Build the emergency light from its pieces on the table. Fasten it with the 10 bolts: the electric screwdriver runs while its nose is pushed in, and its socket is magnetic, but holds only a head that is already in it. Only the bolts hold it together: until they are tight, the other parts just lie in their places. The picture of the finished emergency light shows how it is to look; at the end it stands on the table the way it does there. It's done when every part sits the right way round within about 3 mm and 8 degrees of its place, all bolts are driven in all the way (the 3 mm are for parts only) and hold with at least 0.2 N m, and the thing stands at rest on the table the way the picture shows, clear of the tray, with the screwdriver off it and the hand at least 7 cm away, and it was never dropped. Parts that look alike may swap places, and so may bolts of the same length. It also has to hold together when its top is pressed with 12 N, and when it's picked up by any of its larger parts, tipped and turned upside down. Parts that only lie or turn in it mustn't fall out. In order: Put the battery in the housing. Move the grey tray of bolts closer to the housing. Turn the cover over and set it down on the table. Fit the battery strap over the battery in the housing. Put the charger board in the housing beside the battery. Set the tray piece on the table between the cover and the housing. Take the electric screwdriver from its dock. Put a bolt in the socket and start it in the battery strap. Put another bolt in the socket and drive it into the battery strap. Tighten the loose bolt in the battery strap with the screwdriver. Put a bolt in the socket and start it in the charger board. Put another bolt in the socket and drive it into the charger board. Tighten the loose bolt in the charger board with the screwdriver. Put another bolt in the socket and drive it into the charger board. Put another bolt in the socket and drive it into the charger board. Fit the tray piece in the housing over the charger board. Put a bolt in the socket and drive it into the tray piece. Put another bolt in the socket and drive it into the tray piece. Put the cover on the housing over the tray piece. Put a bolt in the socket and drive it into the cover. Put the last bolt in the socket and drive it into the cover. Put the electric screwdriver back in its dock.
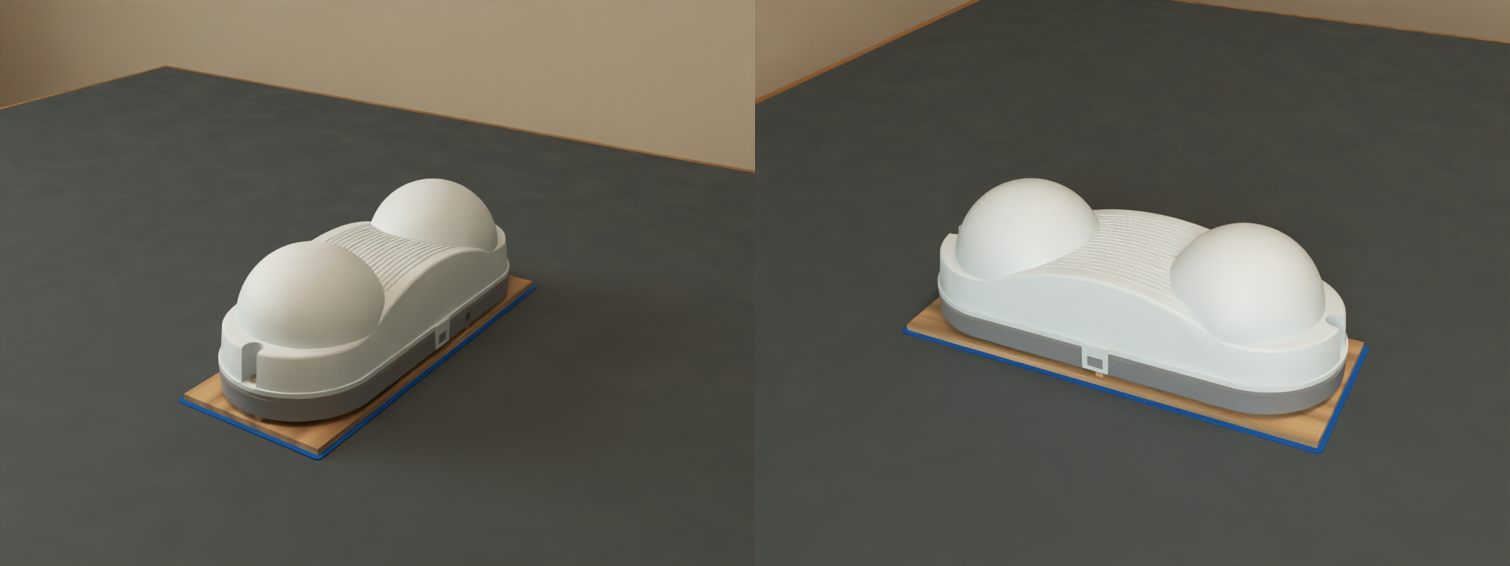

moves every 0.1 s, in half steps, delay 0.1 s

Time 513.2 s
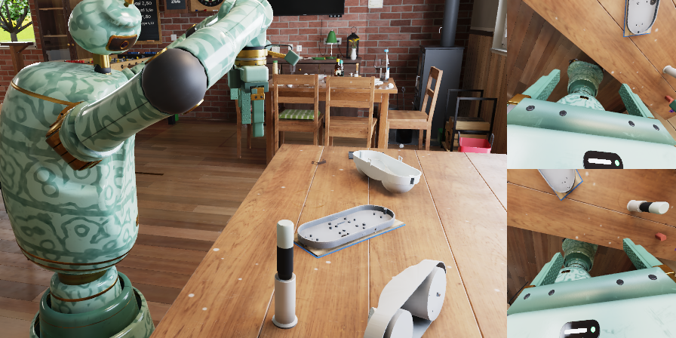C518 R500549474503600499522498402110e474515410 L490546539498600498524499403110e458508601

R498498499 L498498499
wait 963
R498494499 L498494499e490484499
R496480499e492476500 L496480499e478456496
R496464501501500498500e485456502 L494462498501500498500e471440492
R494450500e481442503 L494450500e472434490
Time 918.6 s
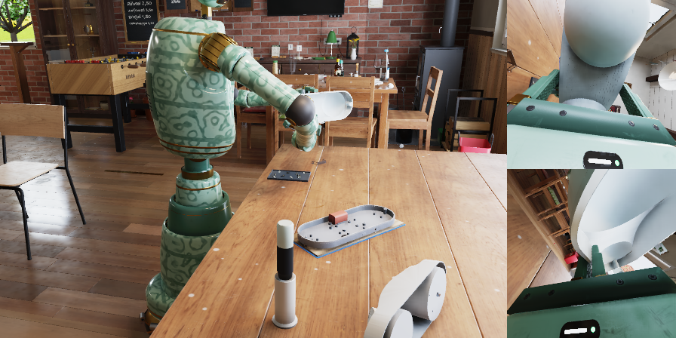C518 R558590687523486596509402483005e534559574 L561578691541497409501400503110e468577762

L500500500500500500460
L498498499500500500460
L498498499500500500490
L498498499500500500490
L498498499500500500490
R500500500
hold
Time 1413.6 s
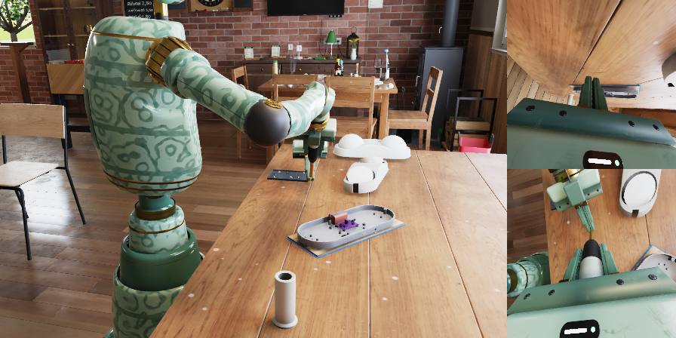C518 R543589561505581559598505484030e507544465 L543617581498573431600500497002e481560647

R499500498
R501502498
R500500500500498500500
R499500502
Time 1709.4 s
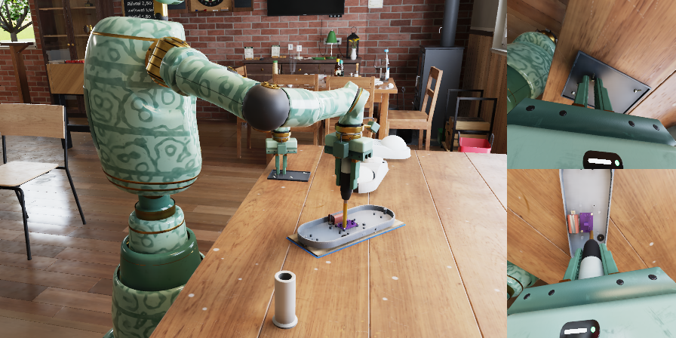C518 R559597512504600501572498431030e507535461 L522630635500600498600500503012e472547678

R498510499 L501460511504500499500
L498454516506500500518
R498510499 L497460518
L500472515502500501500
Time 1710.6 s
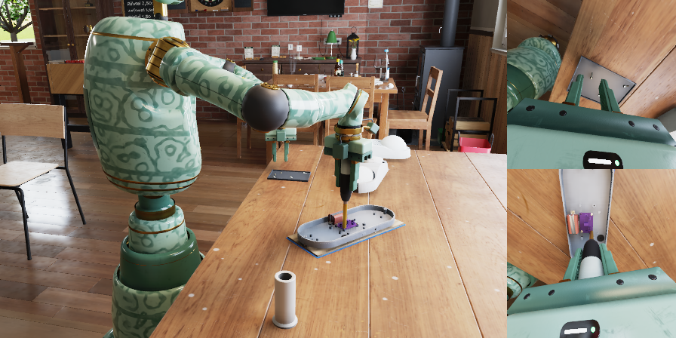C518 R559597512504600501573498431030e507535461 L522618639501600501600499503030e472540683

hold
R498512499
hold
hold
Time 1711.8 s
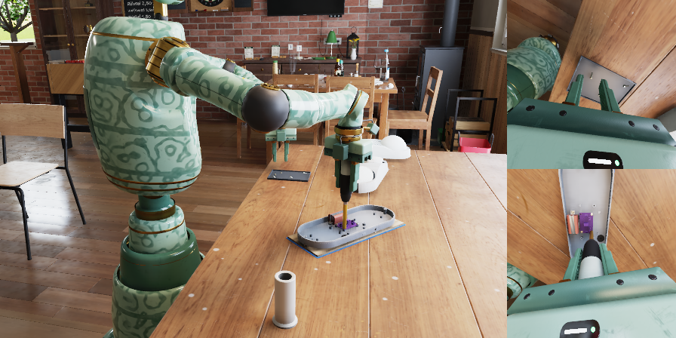C518 R559598512504600501572498431030e507535461 L522618639501600501600499503030e472540683

hold
hold
hold
hold
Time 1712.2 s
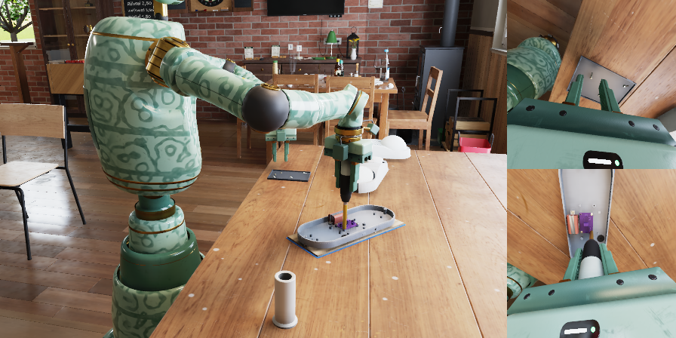C518 R559598512504600501573498431030e507535461 L522618639501600501600499503030e472540683

hold
hold
hold
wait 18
R499504498501500502500
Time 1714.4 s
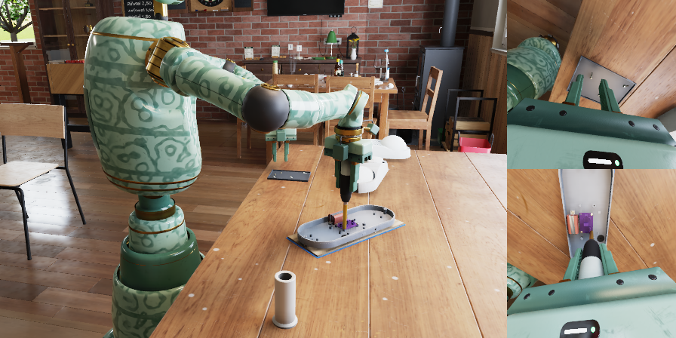C518 R559598512504600501572498431030e507535461 L522618639501600501600499503030e472540683

R502498492507500506500
R500494494503500503500
R492498506491502495500
R490496512488500492500 L500498500
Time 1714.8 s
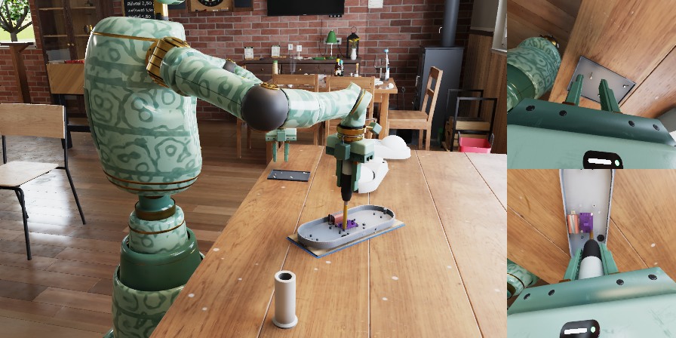C518 R559597511503600503572500431030e506535461 L522618639501600501600499503030e472540683

R497488503496500501500
R502482494505500505500
hold
hold
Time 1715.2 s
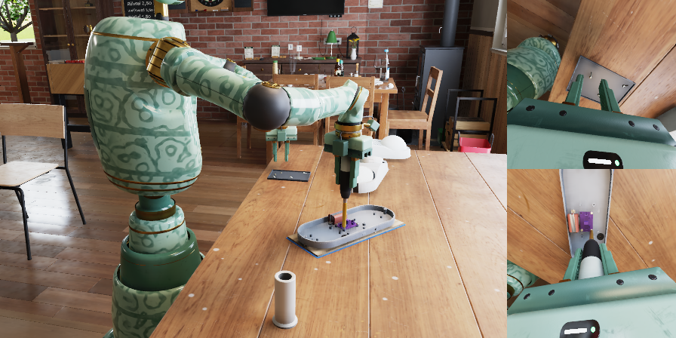C518 R558595512503600501572498431030e507534461 L522618638501600501600499503030e472540683

hold
hold
hold
hold
hold
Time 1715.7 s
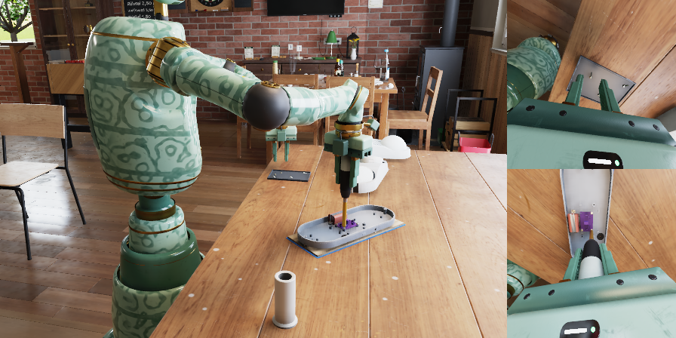C518 R558595512504600501572498431030e507534461 L522618639501600501600499503030e472540683

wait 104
L498500499500500500479
L498508499
L499518502
L499530502500498500500
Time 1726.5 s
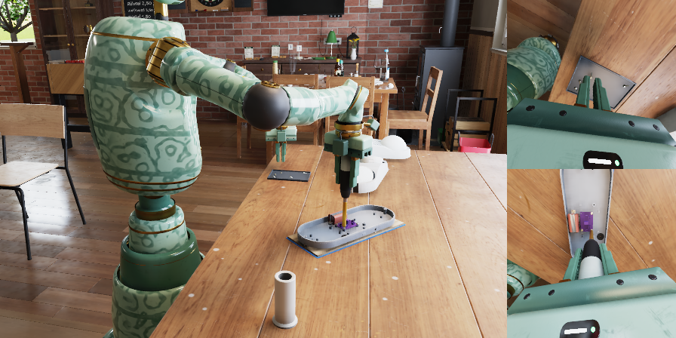C518 R558595512504600501572498431030e507534461 L522620639501600501600499503008e472542682

L499536502
L500534500500498500500
L498528501
L499520502
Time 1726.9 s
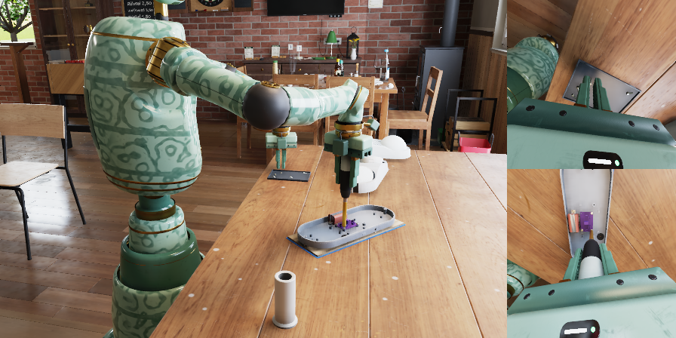C518 R558595512504600501572498431030e507534461 L522627639500600501600500504008e472546680

L499514502
L500508500
hold
L500500500
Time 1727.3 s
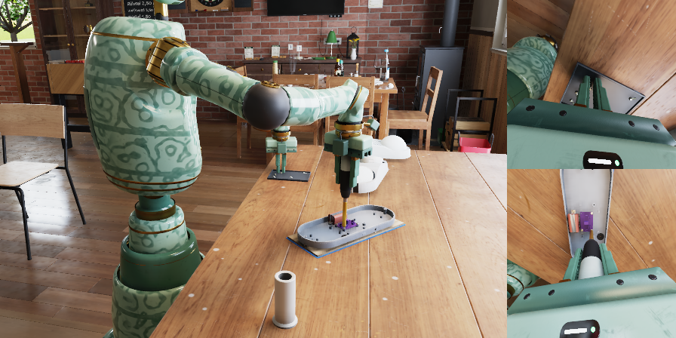C518 R558595512504600501572498431030e507534461 L522630639500600501600500504008e471547679

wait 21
L500500500500500500492
hold
L498500499
hold
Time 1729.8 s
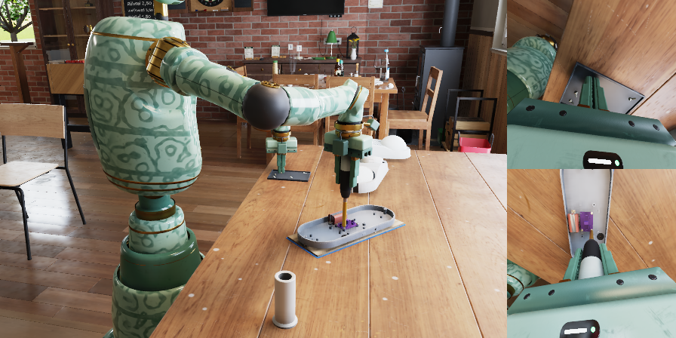C518 R558595512504600501572498431030e507534461 L522630639500600501600500504001e472547679

hold
hold
hold
hold
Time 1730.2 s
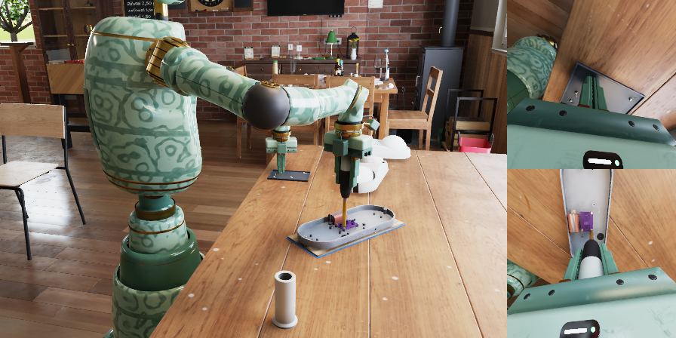C518 R558595512504600501572498431030e507534461 L522630639500600501600500504001e472547679

hold
hold
L499498502
L499488502
L498476499
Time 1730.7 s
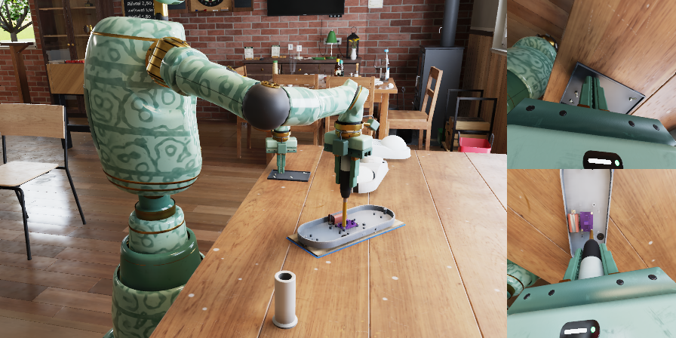C518 R558595512504600501572498431030e507534461 L522630639500600501600500504002e472547679

L498470499
L500470500
L501480502
hold
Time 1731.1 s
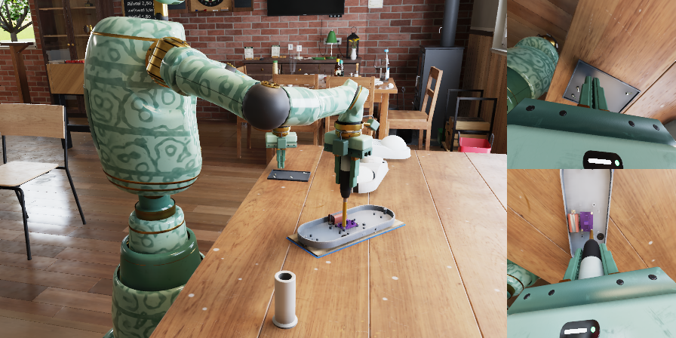C518 R558595512504600501572498431030e507534461 L522624639501600501600499504002e471544681

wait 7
L498498499
hold
hold
hold
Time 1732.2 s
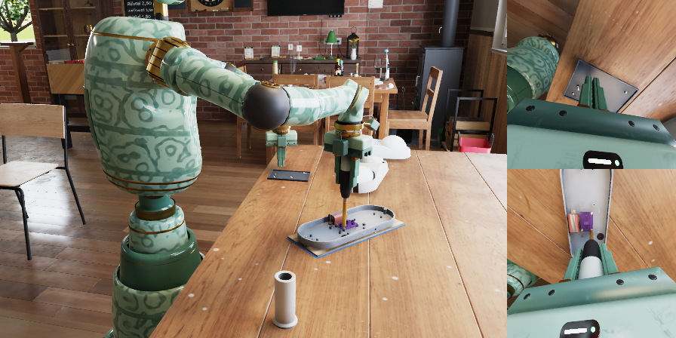C518 R558595512504600501572498431030e507534461 L522624639500600501600500504002e472543681

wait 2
R500492500 L503498490498500499500
R499482502 L506498479494500500500
R496464505502498499500 L511494461485500500500
R495446511504496499500 L515492446480502498500
R491430518509492498500 L520490437477502500500
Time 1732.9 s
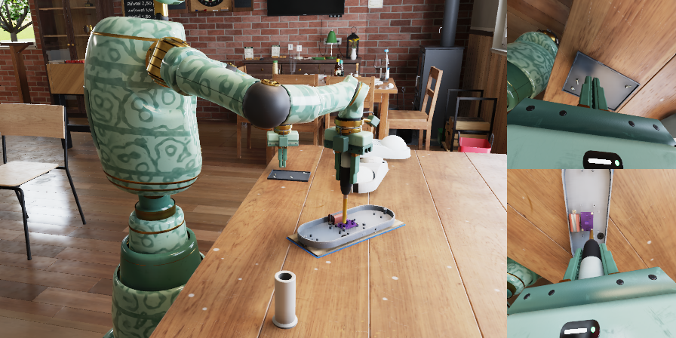C518 R558592512504600501573498431030e507533461 L524623635500600496600500504002e473544680

R488424528511490497500 L521490431475502499500
R485442539514486494500 L524488430473502499500
R484466551519480493500 L523488432473502499500
R479490559522476494500e495500495 L523488432473502499500
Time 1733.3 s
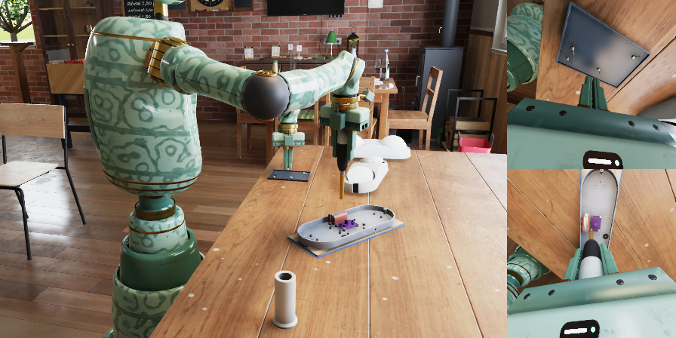C518 R556578518507599510578501437030e507529459 L529621621500598478600501502002e475547675

R476502564527476493500 L525490432473502499500
R473506565527476491500 L526490430473502499500
R471506565527474491500 L526488430473502501500
R471506565526474491500 L526488430473502499500
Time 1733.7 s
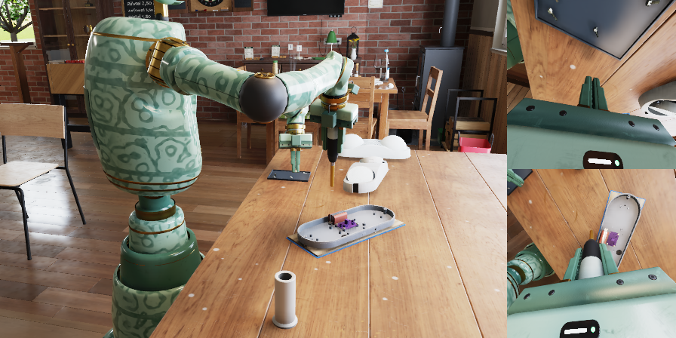C518 R551578533509595531589506455030e505531459 L535619604499590457600501500002e479552665

R471504565526474489500 L524486430473502499500
R471504565527474491500 L521486431473502499500
R474506561527476493500 L521486433475502499500
R479512554521480493500 L518490443477502500500
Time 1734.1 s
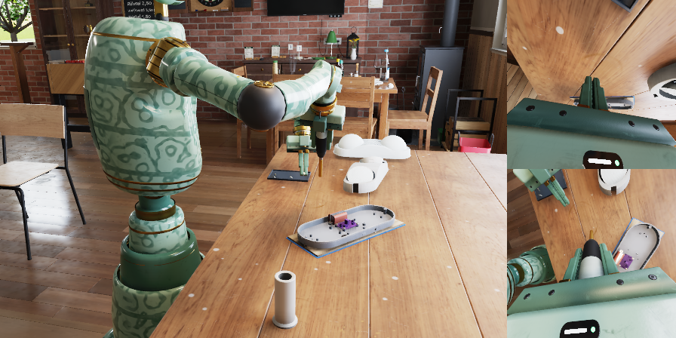C518 R545579547507586550596507474030e505536459 L540617589498580440600501498002e481556655

R483516545516484494500 L517496455482502499500
R489516532509492496500 L509502474490500499500
R495512519505496497500 L503504488496500499500
R497506510 L501504496
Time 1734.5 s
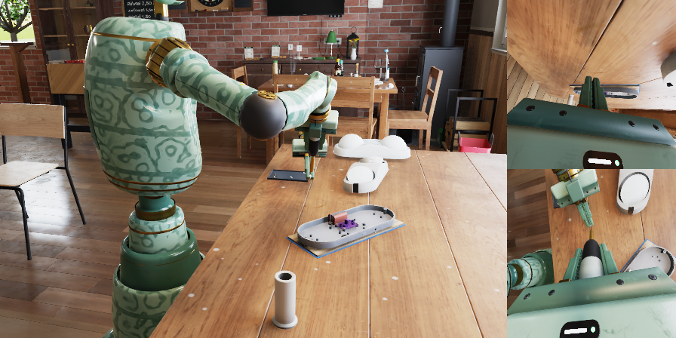C518 R543583555505581558598506483030e505539461 L543616581497573432600501497002e482558649

hold
hold
hold
hold
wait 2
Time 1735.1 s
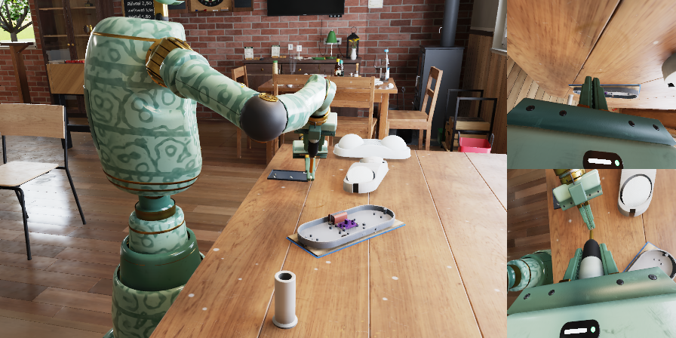C518 R543584557505580559599505484030e506540462 L543617580498573432600501497002e482558648

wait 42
R501504504
R502512509
R501516513
R498514514
R499512512
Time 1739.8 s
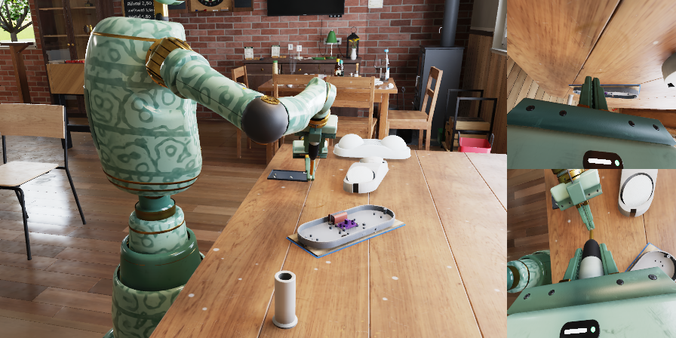C518 R543586558505581559599505484030e506542463 L543617580498573432600501497002e482558648

R500510508
R500506506
R498504506
hold
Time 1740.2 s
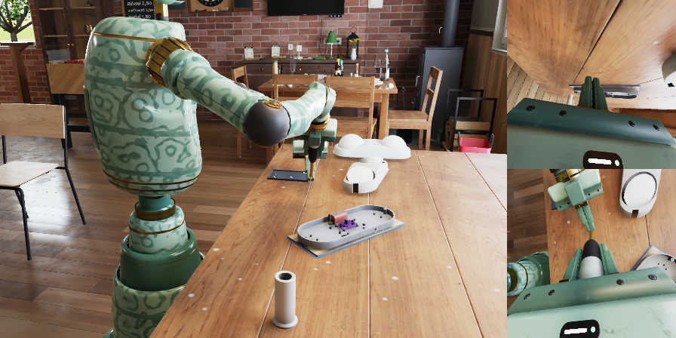C518 R543589560505580559599505484030e507544465 L543617580498573432600501497002e482558648

R498500499
R499500498
hold
hold
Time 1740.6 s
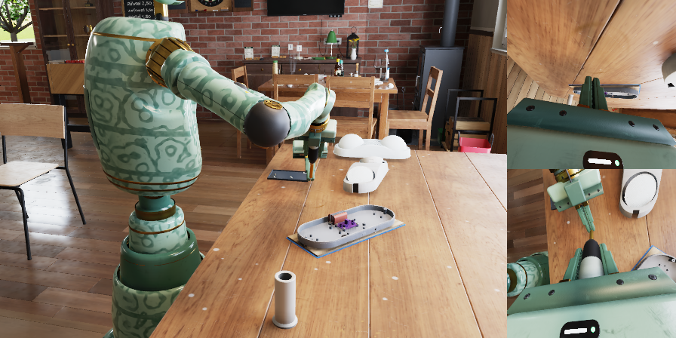C518 R543589561505580559599505484030e507544465 L543617580498573432600501497002e482558648

R500500500
R499500502
R499498502
R497498503
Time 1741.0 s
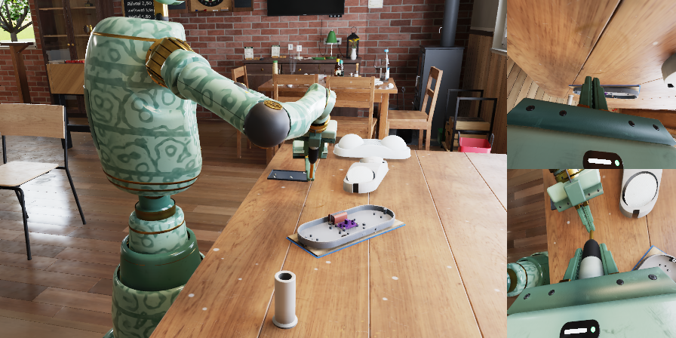C518 R543590561505580559599505484030e507544465 L543617580498573432600501497002e482558648

hold
R498500501 L498496499
hold
hold
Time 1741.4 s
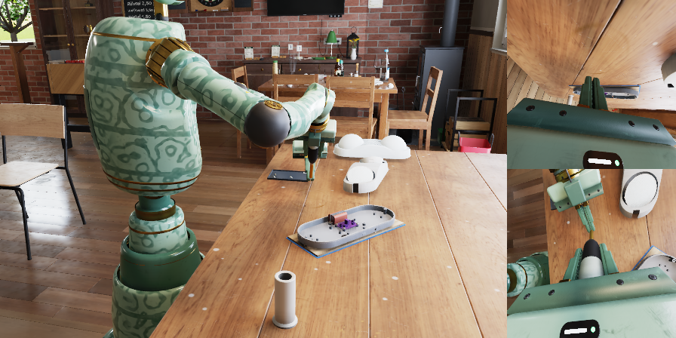C518 R543590561505580559599505484030e507544465 L543617581498573432600501497002e482558648

hold
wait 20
R498500501501506504500
R499502502501516513500
R499502502501526517500
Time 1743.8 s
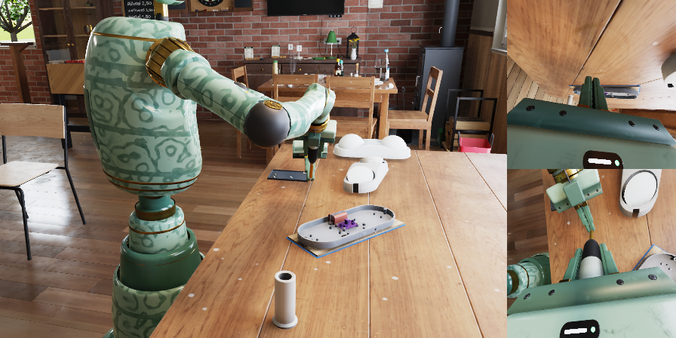C518 R543590561505580559598508481030e507544465 L543617581498573432600501497002e482558648

R499500502500530521500
R499498502500532523500
R499498502500532523500
R499500502502532521500
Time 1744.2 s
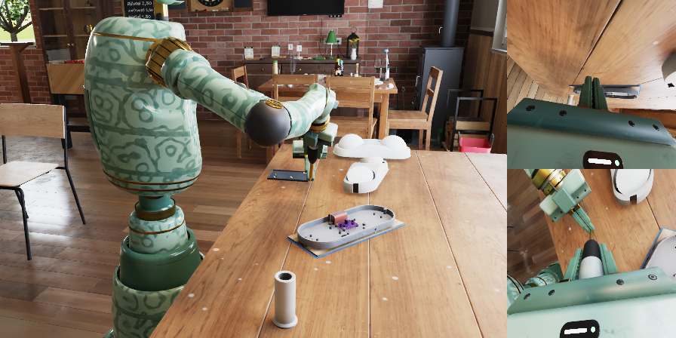C518 R543590561506581558589523460030e508544466 L543617580498573432600501497001e482558648

R498500499502532521500
R498500499500532523500
R499498502500532523500
R499500502500532523500
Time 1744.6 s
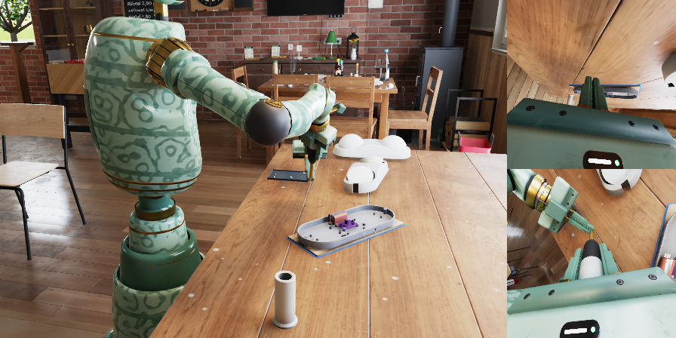C518 R543590561506582558571537441030e508543465 L543617580498573432600501497002e482558648

R498500501502532521500
R498500499502532521500
R498498499500532523500
R500498500500532523500
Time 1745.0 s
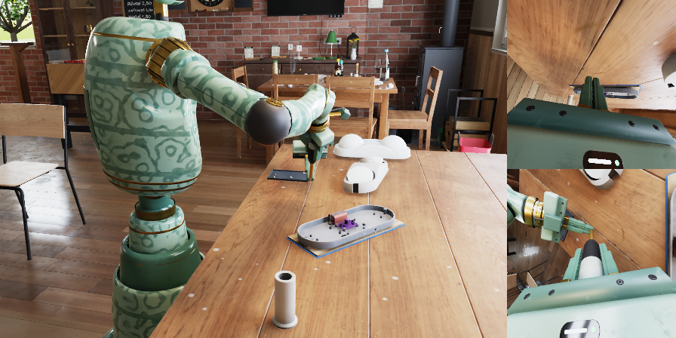C518 R543590561506582557548548426030e508543465 L543617580498573432600501497001e482558648

R499500502500532521500
R498500499502522515500
R498498499501504502500
R498498499499496496500
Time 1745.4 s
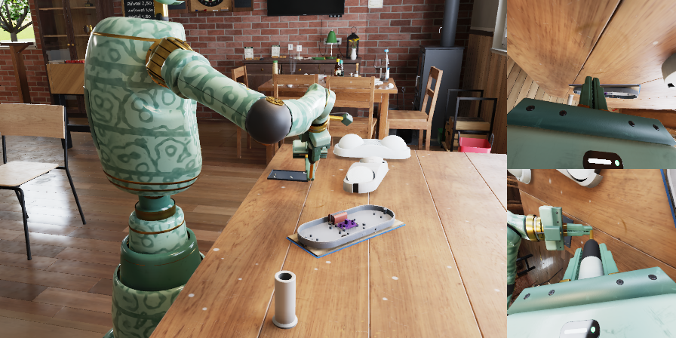C518 R543590561506582557527553420030e508542465 L543617580498573432600501497001e482558648

R499498502499496498500
hold
hold
hold
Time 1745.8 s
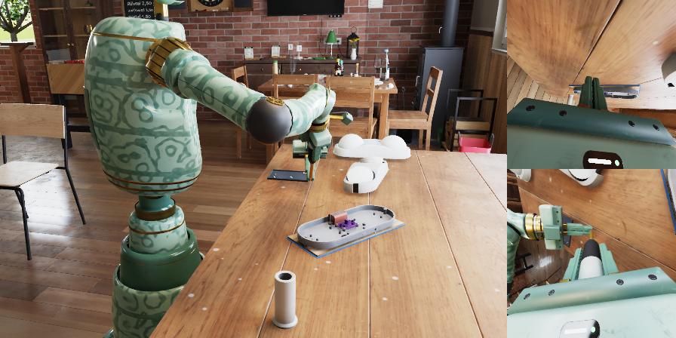C518 R543590561506582556530552420030e508542465 L543617580498573432600501497001e482558648

hold
hold
hold
hold
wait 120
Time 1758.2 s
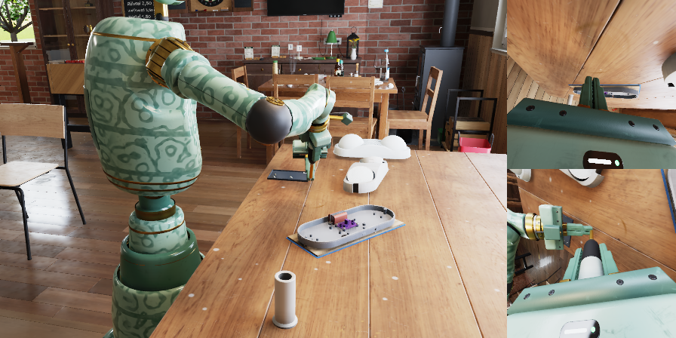C518 R543590561506582556530552420030e508543466 L543617580498573432600501497001e482558648

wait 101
L500500500500500500514
L500500500500500500509
hold
hold
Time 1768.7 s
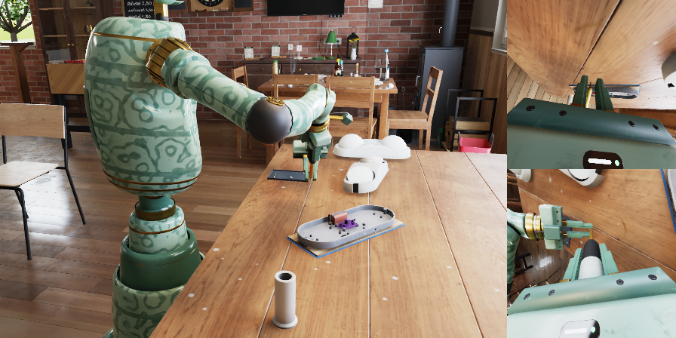C518 R543590561506583556530552420030e508543466 L543617580498573432600501497015e482558648

hold
hold
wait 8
R499496498
R497490495
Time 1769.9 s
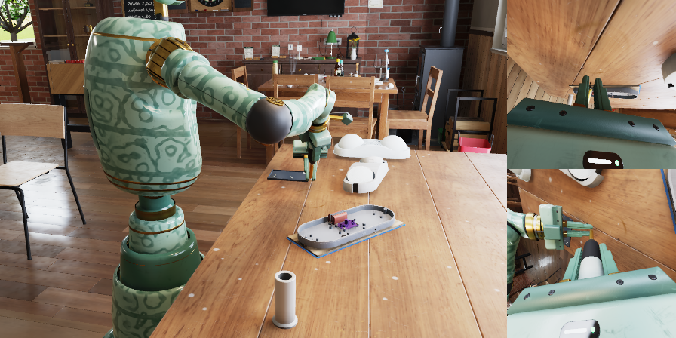C518 R543590561506583556530552420030e508542465 L543617580498573432600501497010e482558648

R496484491
R498480485
R503478480498496499500 L498494506
R510478472492492498500 L499488512
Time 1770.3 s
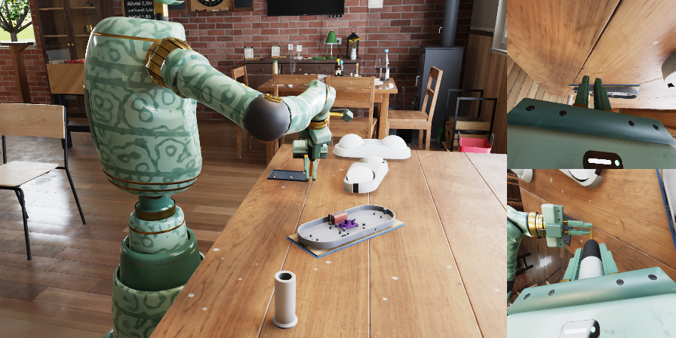C518 R543587559506583556530552420030e507541464 L543617580498573432600501497010e482558648

R518480464485488496500 L498484522503506497500
R525484457479484494500 L498486531506514493500
R530486452475480493500 L498492537509522490500
R530488452474478495500 L497500539513528489500
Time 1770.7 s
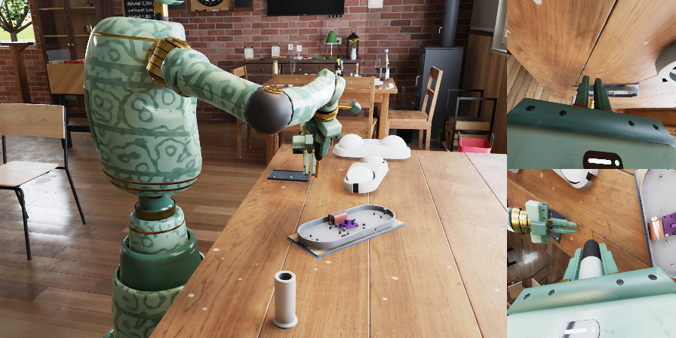C518 R547583550503589546540541418030e508537463 L543614586496575434599497490010e482557651

R531488450474478495500 L495504540516530488500
R533490449472478494500 L497504541516530488500
R535490450472478494500 L496504543514530487500
R537490450473478492500 L497504541514532487500
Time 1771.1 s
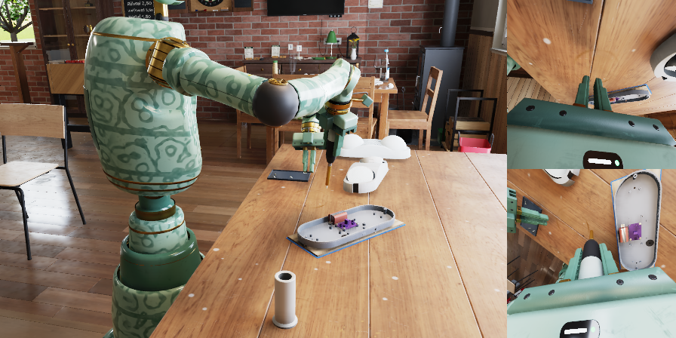C518 R554582539500596528554523419030e512534466 L543615595490582444594491468010e484554652

R537496450473478492500 L497504541516532488500
R535506450472478494500 L495504540516532488500
R529522456476480495500 L494506542516530488520e501484513
R522538467481484495500 L496504543514530485500
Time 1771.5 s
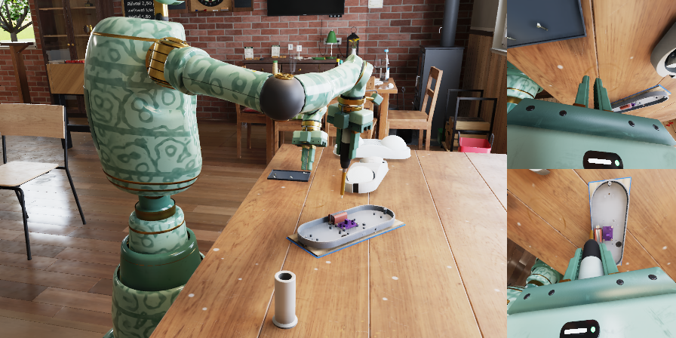C518 R562582529502600509567506426030e515531469 L543616604486589457583487446010e485552653

R512542479487490496500 L498504543514530485500
R505532491 L499506541516530488500
R501516496499498498500 L499504541516532488500
L499504541516532488500
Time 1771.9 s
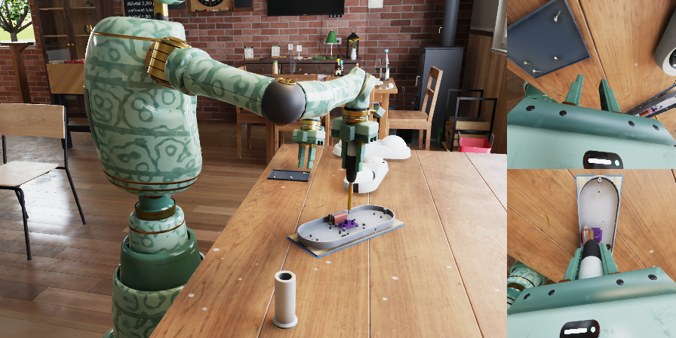C518 R565590525503600502572499431030e516534471 L543617612487595470567486427030e484550656

R498498499 L500504544514530487500
L501502542514530487500
L501502542516530488500
L501502542516530486500
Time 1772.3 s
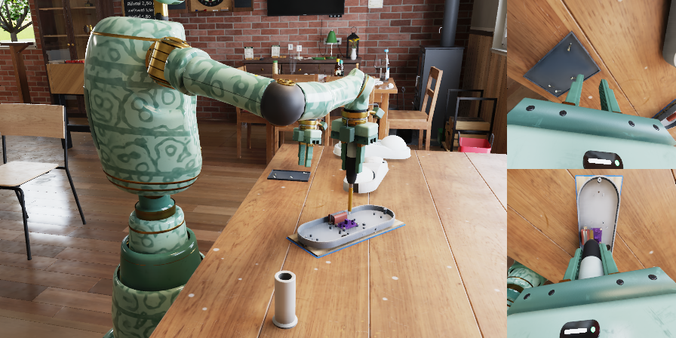C518 R564590525504600502572499431030e515535471 L543618623492599485544490411030e483548661

L499502539514530485500
R499498502498500499500 L499502539514530487500
L500502535513526491500
L501500525510518493500
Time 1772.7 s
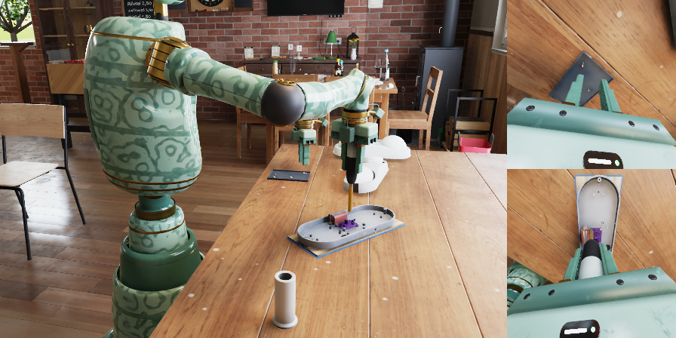C518 R565590525504600501572498431030e515535471 L544618630498600495525496403030e481548665

L500498515505510495500
R498496499 L498498506
hold
L498500499500500500500
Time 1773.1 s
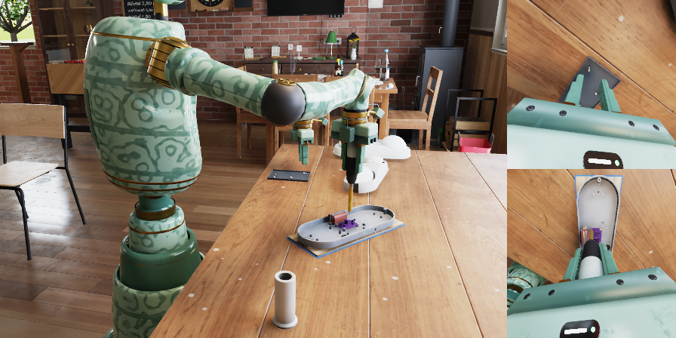C518 R565590525504600501572498431030e516535471 L544619633501600499518499402030e480548667

hold
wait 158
R498498499 L500498500500500500482
R498502499 L498502501500496500500
R498506499 L498508501500488500500
